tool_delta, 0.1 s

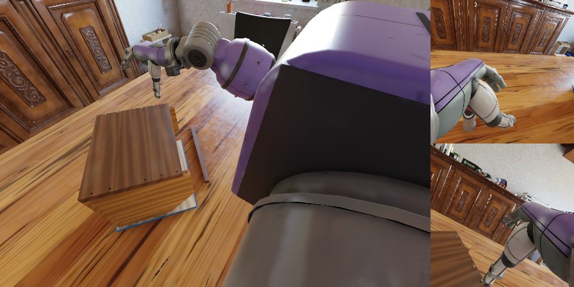R -210 249 455, -51 85 16, -73 -52 44, 96, tips 15 -13 123, 24 105 124, 6 106 125, -10 41 66. L -560 302 -260, 38 71 59, 86 -3 -52, 56, tips 15 -11 124, 24 -82 125, 7 -82 125, -10 -40 67. Base. Head -59 49. Camera 551, 0 76 65, 100 0 0

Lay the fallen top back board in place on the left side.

Rt500503501i500497501m500499500r500500500 L500500500500500500501t500501500i500500500m500499501r500500500
